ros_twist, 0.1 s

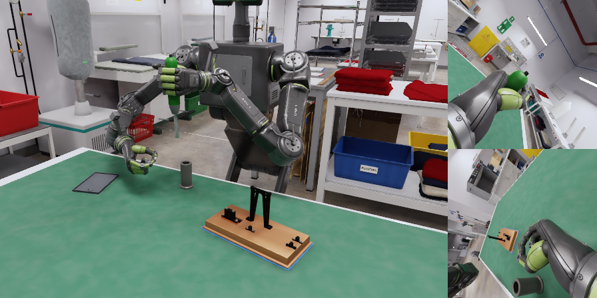R 447 -88 125, -26 96 -8, 91 22 -34, 0, tips 18 39 106, 20 51 108, 6 44 71, -10 40 63, -21 40 57. L 483 -64 407, 49 -87 6, -86 -49 -13, 0, tips 35 -63 103, 20 -36 70, 5 -35 70, -9 -31 65, -21 -30 63. Base. Camera 1270 567 562, -83 -42 -36, -46 89 1

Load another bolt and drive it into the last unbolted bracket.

right_twist: {linear: {x: 0.012, y: 0.117, z: 0.010}, angular: {x: 0.58, y: -0.25, z: 0.31}}
right_gripper: {position: 0.000}
right_thumb: {thumb_x: 0.000, thumb_y: 0.000, thumb_z: 0.000}
right_index: {index_x: 0.000, index_y: 0.000, index_z: 0.000}
right_middle: {middle_x: 0.000, middle_y: 0.000, middle_z: 0.000}
right_ring: {ring_x: 0.000, ring_y: 0.000, ring_z: 0.000}
right_little: {little_x: 0.000, little_y: 0.000, little_z: 0.000}
left_twist: {linear: {x: 0.000, y: 0.000, z: 0.000}, angular: {x: 0.00, y: 0.00, z: 0.00}}
left_gripper: {position: 0.000}
left_thumb: {thumb_x: 0.000, thumb_y: 0.000, thumb_z: 0.000}
left_index: {index_x: 0.000, index_y: 0.000, index_z: 0.000}
left_middle: {middle_x: 0.000, middle_y: 0.000, middle_z: 0.000}
left_ring: {ring_x: 0.000, ring_y: 0.000, ring_z: 0.000}
left_little: {little_x: 0.000, little_y: 0.000, little_z: 0.000}
cmd_vel: {linear: {x: 0.000, y: 0.000}, angular: {z: 0.00}}
